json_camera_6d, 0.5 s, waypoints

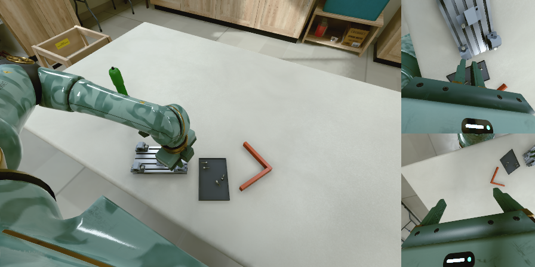R 310 9 168, 0 61 80, -87 -40 30, 110. L -57 83 601, 6 50 87, 57 -73 38, 13. Base. Camera 606, 0 -61 -79
{"right": {"position": [0.310, 0.009, 0.168], "rotation": [-0.499, 0.690, -0.525, -0.867, -0.396, 0.303], "gripper": 0.110}, "left": {"position": [-0.057, 0.083, 0.601], "rotation": [-0.822, -0.468, 0.323, 0.566, -0.730, 0.383], "gripper": 0.013}, "base": [0.000, 0.000, 0.000]}

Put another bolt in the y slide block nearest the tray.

{"right": {"position": [0.310, 0.010, 0.168], "rotation": [-0.499, 0.688, -0.527, -0.867, -0.395, 0.305], "gripper": 0.110}, "left": {"position": [-0.012, 0.080, 0.604], "rotation": [-0.907, 0.083, 0.413, 0.170, -0.825, 0.540], "gripper": 0.013}, "base": [0.000, 0.000, 0.000]}
